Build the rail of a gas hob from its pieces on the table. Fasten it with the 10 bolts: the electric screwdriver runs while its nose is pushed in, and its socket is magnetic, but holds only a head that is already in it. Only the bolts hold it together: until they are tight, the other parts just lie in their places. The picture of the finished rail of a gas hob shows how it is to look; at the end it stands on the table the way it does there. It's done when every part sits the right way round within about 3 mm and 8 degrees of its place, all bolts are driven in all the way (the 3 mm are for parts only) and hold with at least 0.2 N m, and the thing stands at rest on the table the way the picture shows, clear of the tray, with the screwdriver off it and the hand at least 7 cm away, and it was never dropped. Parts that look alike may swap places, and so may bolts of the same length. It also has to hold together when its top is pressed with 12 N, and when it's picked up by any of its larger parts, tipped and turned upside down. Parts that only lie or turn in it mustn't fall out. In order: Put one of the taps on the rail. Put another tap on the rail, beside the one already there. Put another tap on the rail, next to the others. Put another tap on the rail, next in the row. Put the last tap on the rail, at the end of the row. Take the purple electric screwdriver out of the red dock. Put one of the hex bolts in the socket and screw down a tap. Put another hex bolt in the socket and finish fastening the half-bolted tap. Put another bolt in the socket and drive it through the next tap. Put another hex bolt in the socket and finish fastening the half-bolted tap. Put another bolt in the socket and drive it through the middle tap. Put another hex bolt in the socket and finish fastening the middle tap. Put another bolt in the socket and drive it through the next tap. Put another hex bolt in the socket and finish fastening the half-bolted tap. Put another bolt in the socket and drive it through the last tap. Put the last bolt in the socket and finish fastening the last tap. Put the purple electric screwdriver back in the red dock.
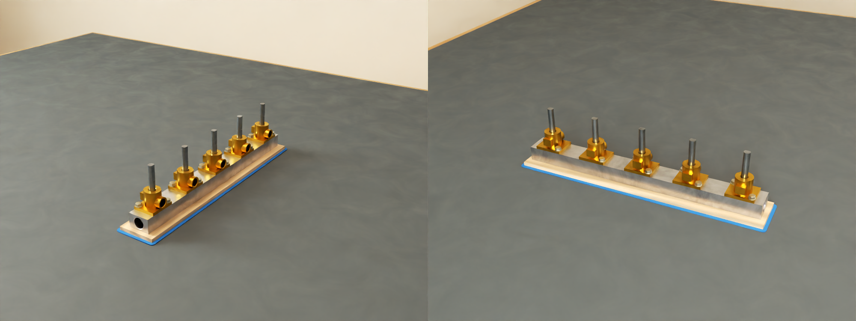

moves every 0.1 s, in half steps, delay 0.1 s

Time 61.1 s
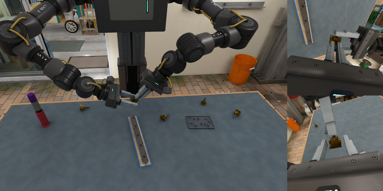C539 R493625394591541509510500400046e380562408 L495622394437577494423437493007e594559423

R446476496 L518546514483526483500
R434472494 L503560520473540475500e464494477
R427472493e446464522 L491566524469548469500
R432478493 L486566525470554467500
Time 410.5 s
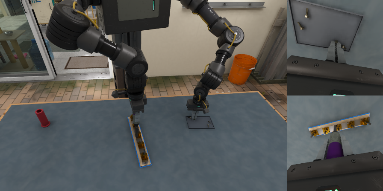C539 R492648390500600500475500597031e445542380 L577691431500600500400500503003e609583466

R500516500
R500514500
hold
R498514499 L498502499
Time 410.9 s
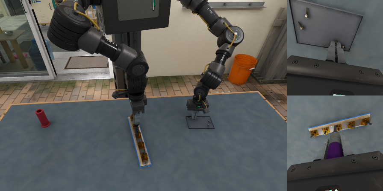C539 R493649390499600500475500597031e445543380 L577691431500600500400500503003e609583466

hold
hold
hold
hold
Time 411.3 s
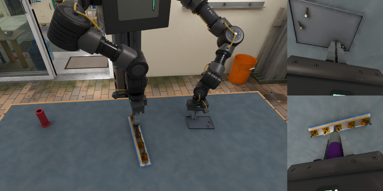C539 R493649390499600500475500597031e445543380 L577691431500600500400500503003e609583466

hold
hold
hold
hold
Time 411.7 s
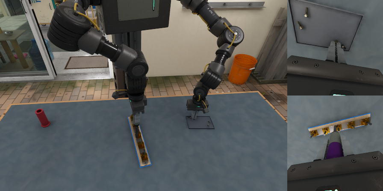C539 R493649390499600500475500597031e445543380 L577691431500600500400500503003e609583466

hold
hold
hold
hold
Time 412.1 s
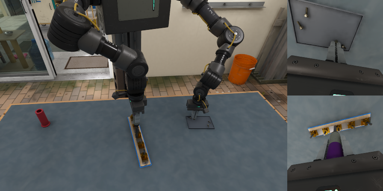C539 R493650390500600500475500597031e445543380 L577691431500600500400500503003e609583466

hold
hold
hold
hold
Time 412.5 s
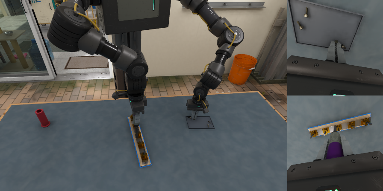C539 R493650390500600500475500597031e445543380 L577691431500600500400500503003e609583466

hold
hold
hold
hold
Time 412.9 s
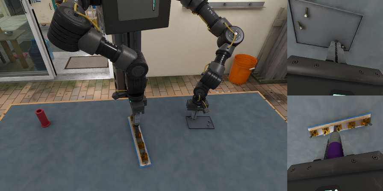C539 R493650390500600500475500597031e445543380 L577691431500600500400500503003e609583466

hold
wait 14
R498496499 L501490498
R498480499 L501476498
R497458497 L487464489498508506500
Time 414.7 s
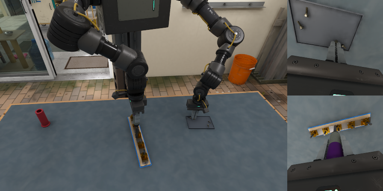C539 R493649390500600500475500597031e445543380 L577690431500600500400500503003e610583466

R496434494 L463462479492522516500
R507424498503500493500 L441466469485538527500
R522428504507500481500e462454494 L429472462479548533500
R539446511511500472500 L423476455474552535500e506496502
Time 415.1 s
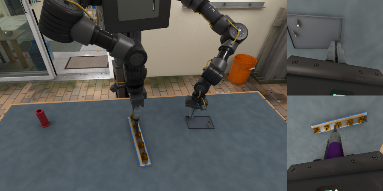C539 R493637390503600502476499597031e442536379 L569683427488599495403489521003e612579466

R550466515513500466500 L418476451471554536500
R552482520515500467500 L417478453467552535500
R554478516513500466500e462516498 L419470449464550533500
R543484517511500472500 L419474454458548531500
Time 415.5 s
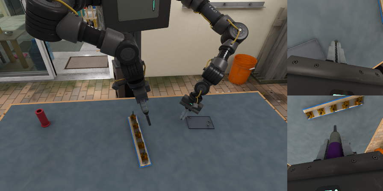C539 R503631392524597510475496597031e432535378 L553679417462591485421476557003e613578466

R535486514509500476500 L419472454454548530500
R525488512507500481500 L422474457455542528500
R517492506505500487500 L430476460458536525500
R509494504503500493500 L440480466462530520500
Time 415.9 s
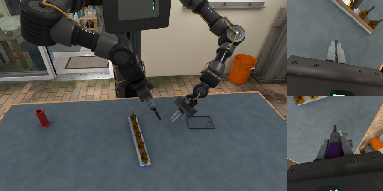C539 R509628395538591516474494596031e427538378 L538673409440576476447484583003e610581465

L452482473466524517500
L464488482473516513500
L475492486481510510500
L485494490490506505500
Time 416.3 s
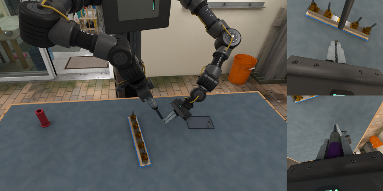C539 R510628395540590517474494596031e426539379 L529670403428563471462498592003e605586465

hold
hold
hold
hold
hold
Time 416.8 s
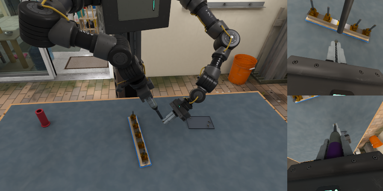C539 R510628395540590517474494596031e426539379 L528670402427562471463500593003e605586464

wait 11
R500498500
hold
hold
hold
hold
hold
hold
R502502501
R504512501
R505522504
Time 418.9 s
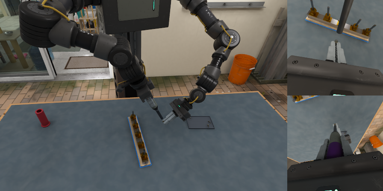C539 R510629395540590517474494596031e426540379 L528670403427562471463500593003e605586464

R505524504
R506518502
R506512502
R504508501
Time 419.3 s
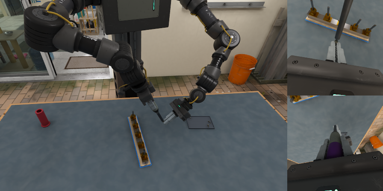C539 R512633396540590517474494596031e428543379 L528670402427562471463500593003e605586464

R504506501
R502504501
R504500501
R503500503498498499500
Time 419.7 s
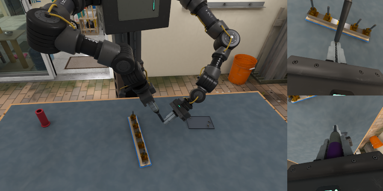C539 R512635396540590517474493596031e429544379 L528670403427562471463500593003e605586464

R499500504494490498500 L499496502
R497502503491480495500
R495502496490472494500e501492498
R498502493485468494500
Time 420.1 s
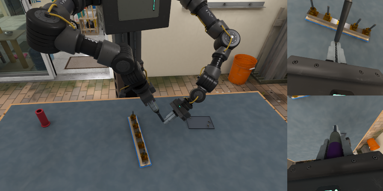C539 R512635396541590517465498594031e429544379 L528670403427562471463500593003e605586464

R505500493481462495500
R509496499477456493500
R507496505473450492500
R501498509470440488500e513482501
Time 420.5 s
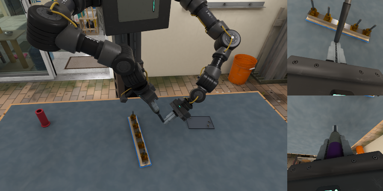C539 R513635396540590517438513577031e431542379 L528670402427562471463500593002e606586464

R497500503465426484500
R494502498462414483500
R496504499455402483500e515478499
R501498498451396481500 Le506504500
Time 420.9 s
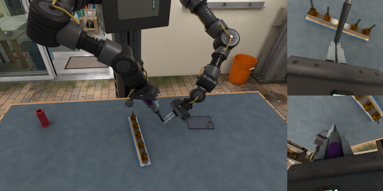C539 R512635396541590517410536526031e432538379 L528670403427562471463500593003e604585464

R504498500451396481500
R504500501459414484500e506498500
R500498500476450491500
hold
